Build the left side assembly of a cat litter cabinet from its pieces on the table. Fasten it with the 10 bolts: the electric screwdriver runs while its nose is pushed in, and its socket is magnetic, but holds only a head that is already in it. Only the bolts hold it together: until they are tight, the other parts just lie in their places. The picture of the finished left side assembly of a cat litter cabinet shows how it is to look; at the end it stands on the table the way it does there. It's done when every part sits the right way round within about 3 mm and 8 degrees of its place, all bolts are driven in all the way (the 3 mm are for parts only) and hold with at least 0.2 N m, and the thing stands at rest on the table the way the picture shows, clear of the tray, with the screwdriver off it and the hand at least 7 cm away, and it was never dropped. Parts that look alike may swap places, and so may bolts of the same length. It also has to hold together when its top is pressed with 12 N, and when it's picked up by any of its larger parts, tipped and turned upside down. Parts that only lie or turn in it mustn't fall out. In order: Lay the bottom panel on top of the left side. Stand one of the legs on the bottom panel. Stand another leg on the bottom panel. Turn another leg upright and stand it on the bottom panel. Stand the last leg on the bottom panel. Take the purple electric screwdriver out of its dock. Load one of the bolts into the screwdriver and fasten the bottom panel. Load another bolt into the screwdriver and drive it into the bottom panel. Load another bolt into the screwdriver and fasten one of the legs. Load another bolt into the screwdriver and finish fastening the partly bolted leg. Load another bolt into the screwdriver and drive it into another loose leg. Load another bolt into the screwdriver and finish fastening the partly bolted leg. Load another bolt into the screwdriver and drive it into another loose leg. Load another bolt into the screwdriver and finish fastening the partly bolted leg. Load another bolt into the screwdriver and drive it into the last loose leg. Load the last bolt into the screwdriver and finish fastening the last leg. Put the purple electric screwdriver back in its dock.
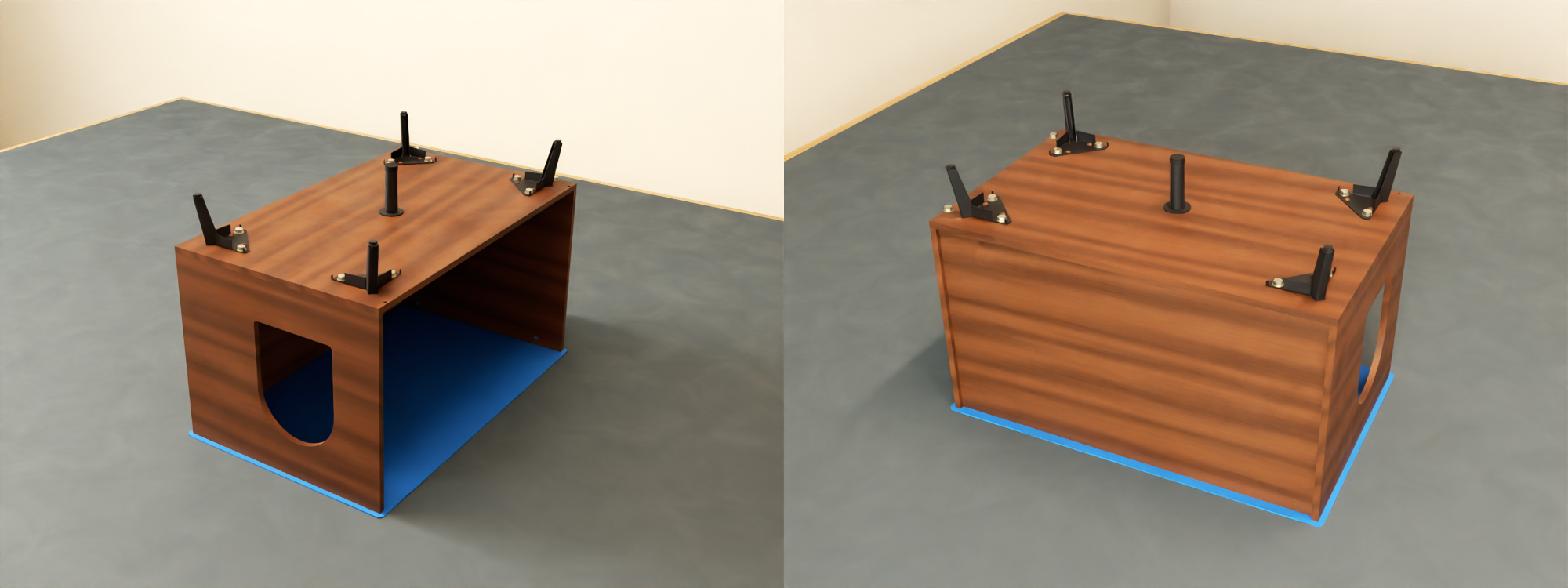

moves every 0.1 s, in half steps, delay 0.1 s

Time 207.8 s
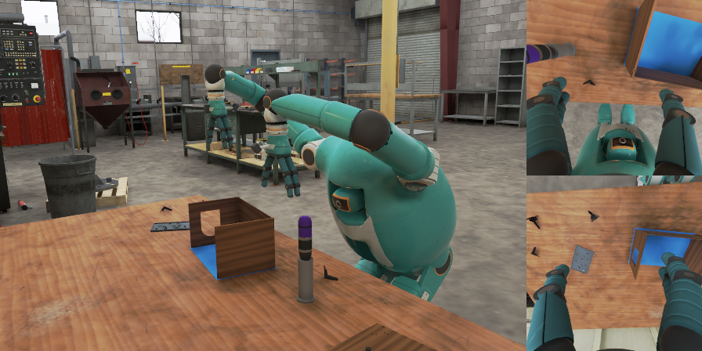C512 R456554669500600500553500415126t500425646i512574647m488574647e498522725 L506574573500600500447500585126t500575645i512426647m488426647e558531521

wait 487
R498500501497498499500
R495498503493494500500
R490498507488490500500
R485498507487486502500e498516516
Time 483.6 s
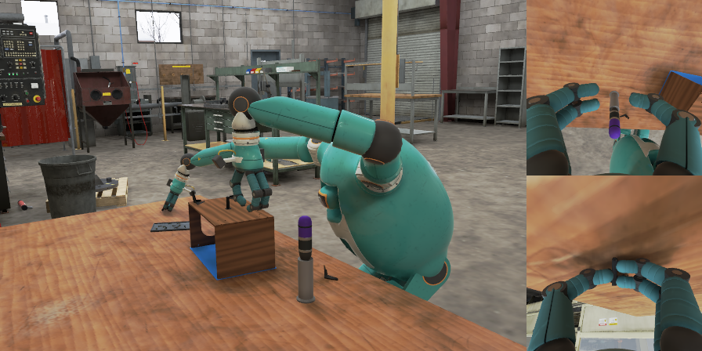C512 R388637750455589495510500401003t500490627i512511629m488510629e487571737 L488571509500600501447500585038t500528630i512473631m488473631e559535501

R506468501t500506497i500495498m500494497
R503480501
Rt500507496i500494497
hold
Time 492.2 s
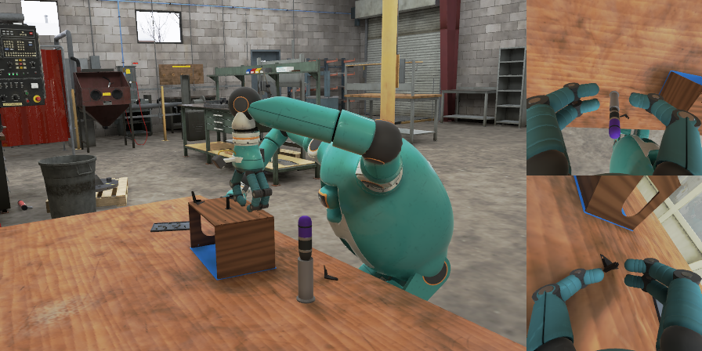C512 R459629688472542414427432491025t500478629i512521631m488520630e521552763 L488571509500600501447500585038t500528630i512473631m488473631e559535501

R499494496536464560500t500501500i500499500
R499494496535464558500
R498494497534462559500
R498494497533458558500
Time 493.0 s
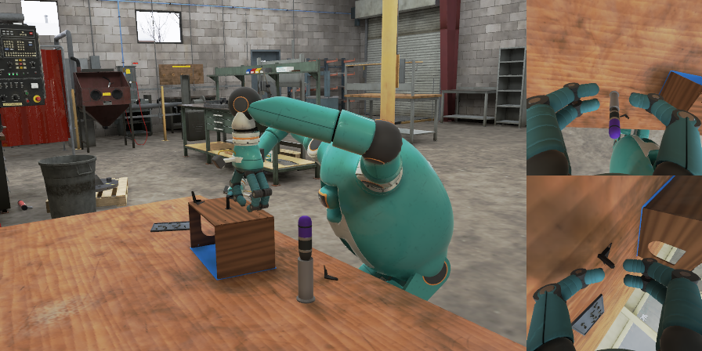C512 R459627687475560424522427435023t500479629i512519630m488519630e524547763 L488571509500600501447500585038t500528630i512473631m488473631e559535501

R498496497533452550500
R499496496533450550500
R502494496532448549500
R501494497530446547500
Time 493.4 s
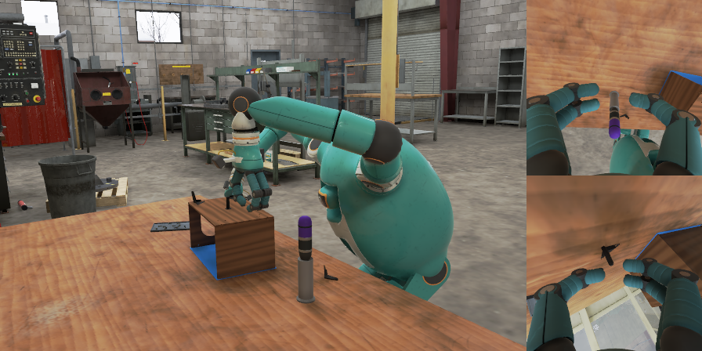C512 R459627686478569431569461439022t500480629i512519630m488519630e524546763 L488571509500600501447500585038t500528630i512473631m488473631e559535501

R498494497529444545500i500499500
R499496496529442545500t500503499i500498499m500498499
R499496496530442543500t500505497i500496498m500496498
R499494496529442541500t500501500i500500501m500499500
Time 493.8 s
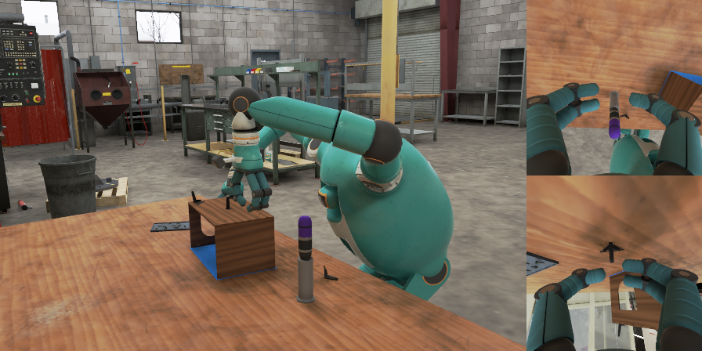C512 R459626686480576438595500470020t500481629i512518630m488518630e523546762 L488571509500600501447500585038t500528630i512473631m488473631e559535501

R498494497529440541500i500501501m500500501
R501496497528438539500
R501496497528436536500
R501496497527436535500
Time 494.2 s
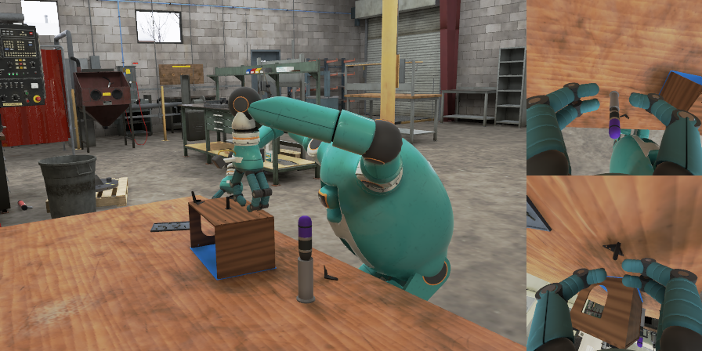C512 R459625685483583447593531518019t500482629i512518631m488518630e521547762 L488571509500600501447500585038t500528630i512473631m488473631e559535501

R499496496526434533500i500499500
R499496496525434531500
R498496497521444525500e484502494
R501498497511468514500
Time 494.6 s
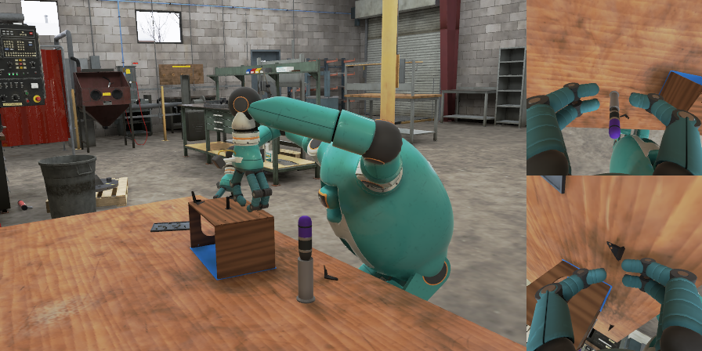C512 R459624684486589456564542564019t500481629i512517631m488518630e518550761 L488571509500600501447500585038t500528630i512473631m488473631e559535501

hold
hold
hold
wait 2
R500500500501496502500
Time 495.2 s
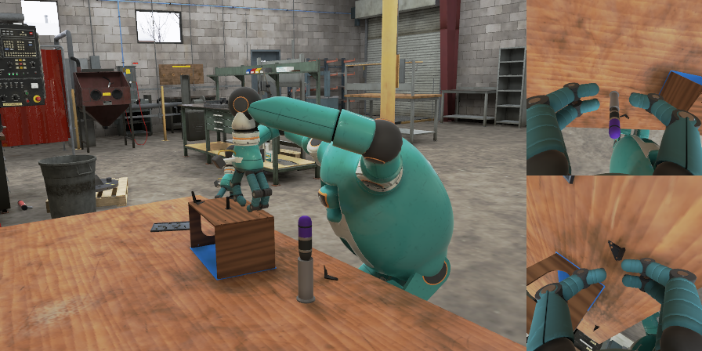C512 R459624684486589457556543571019t500481629i512517630m488518630e517549760 L488571509500600501447500585038t500528630i512473631m488473631e559534501

R499498498509470511500
R498496497519444521500
R498494497524432525500t500501500m500499500
R499496496524428522500
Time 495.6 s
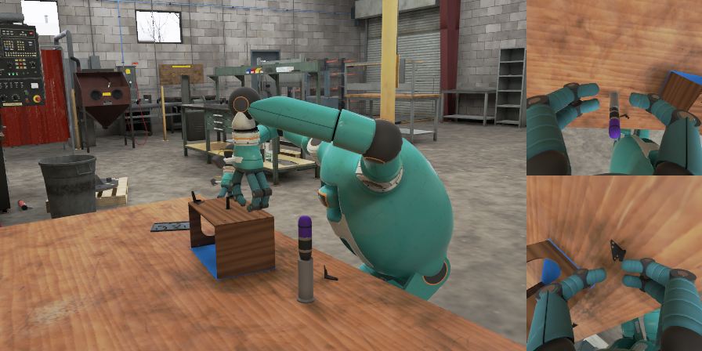C512 R459623684488592462530540587019t500481629i512517630m488518630e515550760 L488571509500600501447500585038t500528630i512473631m488473631e559534501

R499496496523428521500
R499496496520426520500
R498494497520426520500m500499500
R499496498521426517500
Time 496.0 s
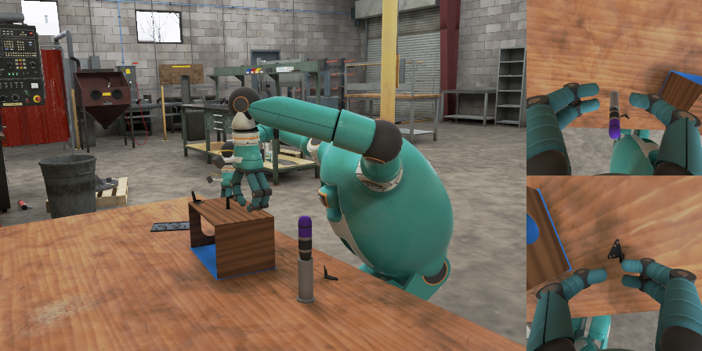C512 R459622683491595471474525593017t500482629i512517630m488517630e510553758 L488571509500600501447500585038t500528630i512473631m488473631e559534501

R501496497520426513500e476506485
R499496496519426511500
R499496496519424511500t500502499i500498499m500498499
R499496496518424510500t500504498i500496499m500497499
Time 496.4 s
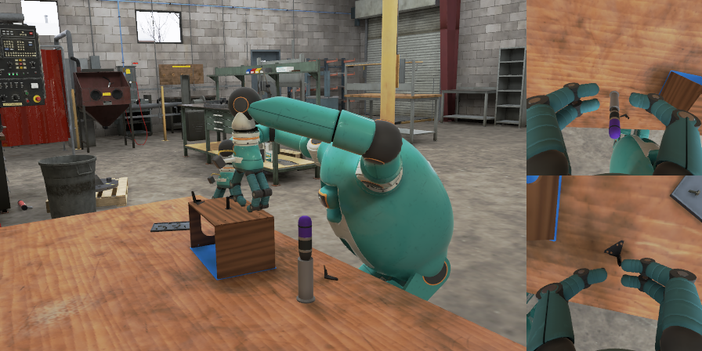C512 R459621683494598482426508567017t500482629i512517630m488516630e505555755 L488571509500600501447500585038t500528630i512473631m488473631e559535501

R499496496518424505500t500506497i500495498m500495498
R499496496517422504500t500499501i500501501m500501501
R498496497516422502500t500498502i500502501m500502501e475504480
R498496497516424502500i500502501
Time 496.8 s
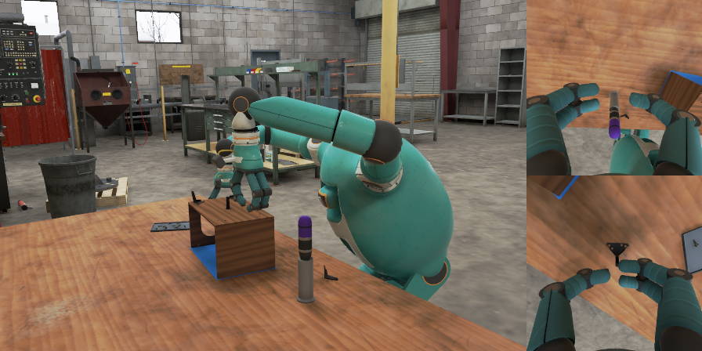C512 R459621682497600492401499517011t500485628i512514630m488514630e500558751 L488571509500600501447500585038t500528630i512473631m488473631e559535501

R498506497512436500500
R501518497511450498500
R500526500506470498500
R500530500502488499500
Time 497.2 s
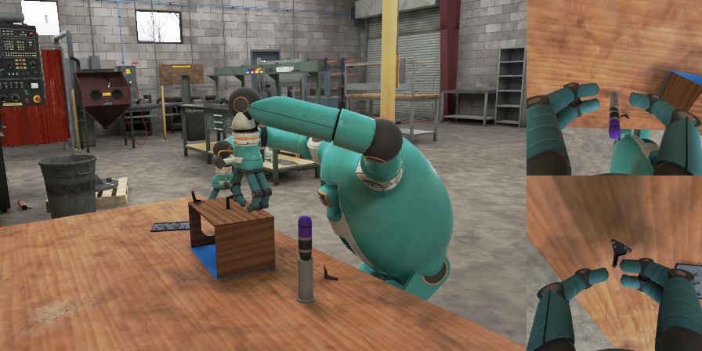C512 R458623682500600500404500473014t500484629i512515630m488515630e496559747 L488571509500600501447500585038t500528630i512473631m488473631e559534501

R501520502500498500500
R500508500
hold
R500500500
hold
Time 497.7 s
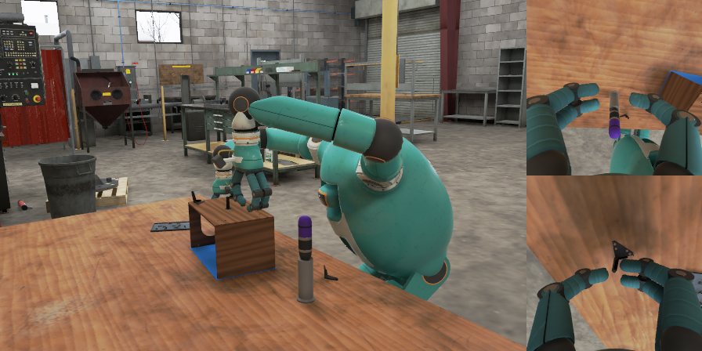C512 R458626682500600500404500471014t500484629i512515630m488515630e495561747 L488571509500600501447500585038t500528630i512473631m488473631e559534501

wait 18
R500504500
R497514499
R496524501502502499500
R496530501
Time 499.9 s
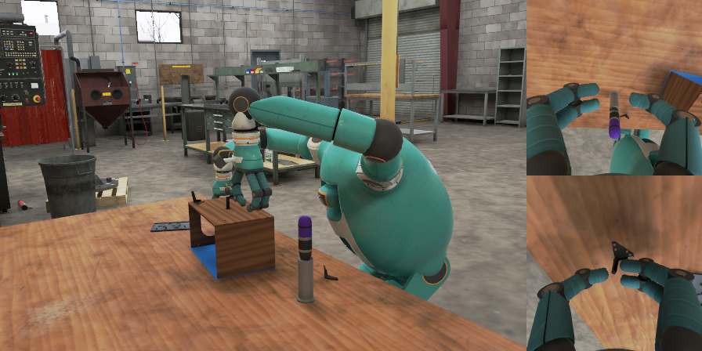C512 R458628682500600500404500471014t500484629i512515630m488515630e495562747 L488571509500600501447500585038t500528630i512473631m488473631e559534501

R499530498
R502528499
R502522499
hold
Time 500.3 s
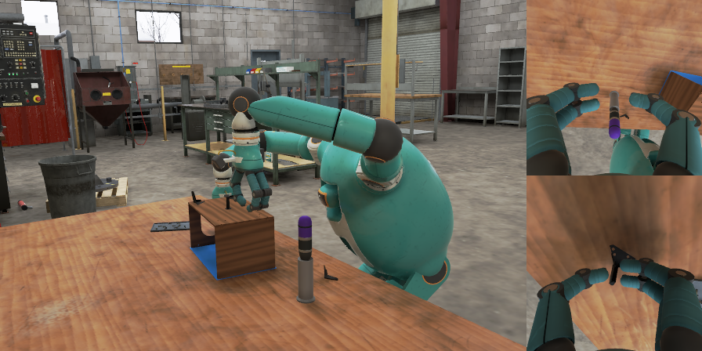C512 R458634682500600501404501472014t500484629i512515630m488515630e494565746 L488571509500600501447500585038t500528630i512473631m488473631e559534501

hold
Rt500504500i500497500m500497500
Rt500502499i500499500m500499500
Rt500504498i500498499m500498499
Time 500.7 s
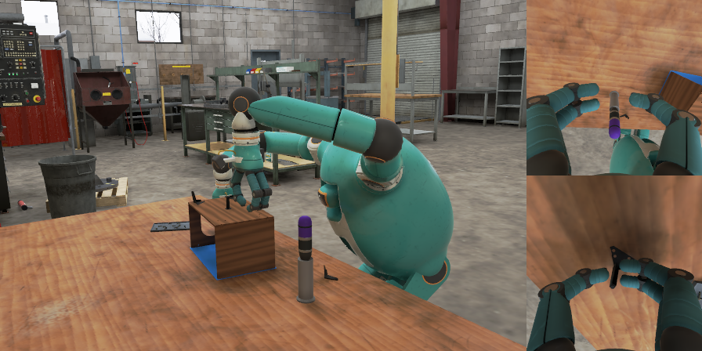C512 R458635682500600501404501472011t500486629i512514630m488514630e494565746 L488571509500600501447500585038t500528630i512473631m488473631e559534501

Rt500504498i500498499m500498499
Rt500503499
hold
Rt500501500i500498500m500498500
Rt500501500
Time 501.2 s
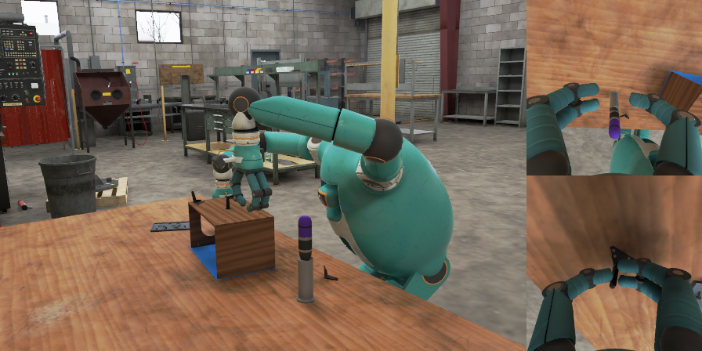C512 R458635682500600501404500472006t500489628i512512629m488512629e494565746 L488571509500600501447500585038t500528630i512473631m488473631e559534501

Ri500499500m500499500
Rt500501500i500499500m500499500
Rt500502500i500498500m500498500
hold
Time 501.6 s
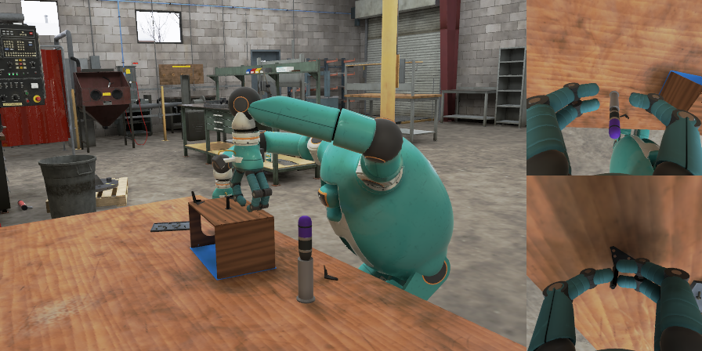C512 R458635682500600501404500472003t500490628i512510629m488511629e494565746 L488571509500600501447500585038t500528630i512473631m488473631e559534501

hold
Rt500502499i500498499m500498499
hold
Ri500499500
hold
R500496500m500497499
R498490501
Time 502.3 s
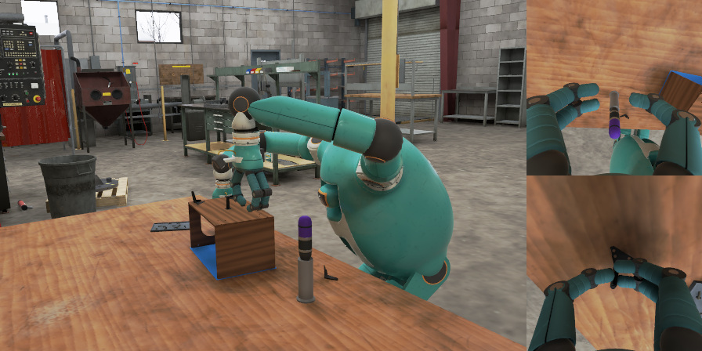C512 R458635682500600501404500472000t500491628i512508629m488510630e494565746 L488571509500600501447500585038t500528630i512473631m488473631e559534501

R498486501t500502499
R500488500i500499500
hold
R500498500
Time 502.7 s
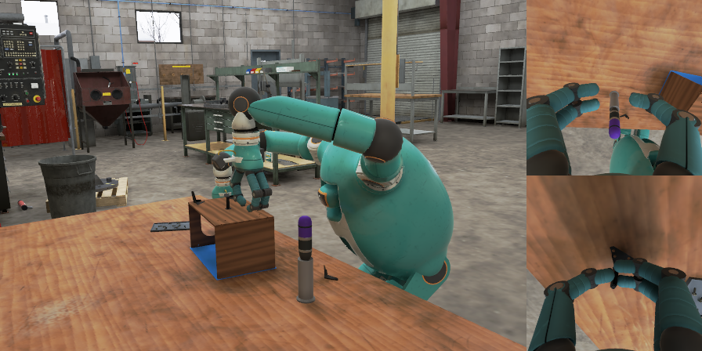C512 R458632682500600501404500472000t500491628i512508629m488510630e494564746 L488571509500600501447500585038t500528630i512473631m488473631e559534501

Rt500503499
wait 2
Rm500496499
Rm500496498
hold
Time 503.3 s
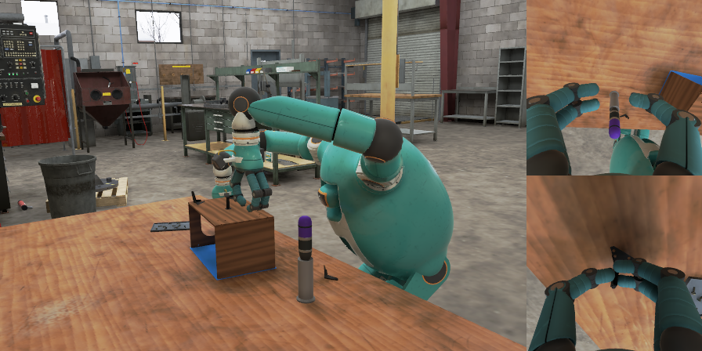C512 R458632682500600501404500472000t500492629i512507629m488510630e494564746 L488571509500600501447500585038t500528630i512473631m488473631e559534501

Ri500499500
hold
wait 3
R500496500
R501482497
